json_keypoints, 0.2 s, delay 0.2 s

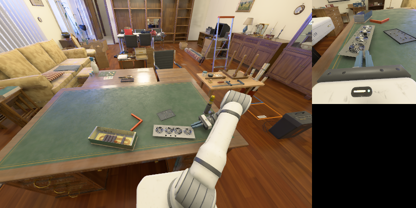R 464 -209 36, -7 95 -30, 100 8 1, 7. Base. Camera 7 140 709, 74 -9 -66, -12 -99 0
{"arm": {"points": [473.3, -323.7, 71.2, 450.7, -210.5, 35.7, 478.0, -208.3, 35.9]}, "base": [0.0, 0.0, 0.000]}

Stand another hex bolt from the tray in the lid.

{"arm": {"points": [473.9, -325.2, 73.9, 448.3, -212.3, 38.4, 481.3, -209.6, 38.6]}, "base": [0.2, 0.0, 0.000]}
